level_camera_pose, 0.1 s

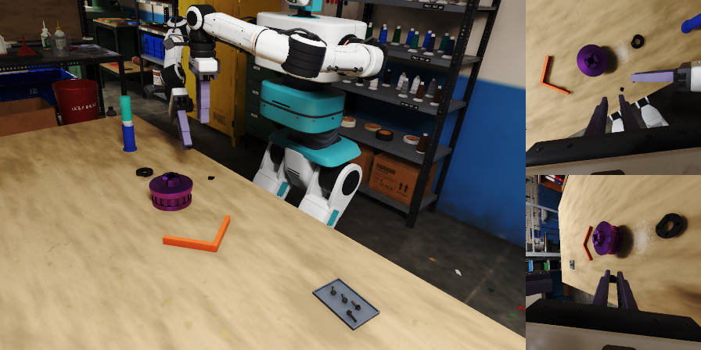R -207 471 1102, 30 64 -70, -26 76 59, 16. L -147 355 1035, 0 100 0, -37 0 93, 26. Base. Camera 1337, 3 46 89, 100 -6 0
R448618526530564430474576559016 L463589509500600500463500593026 B500500500

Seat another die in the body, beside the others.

R451614521533551421479586547008 L463589509500600500463500593020
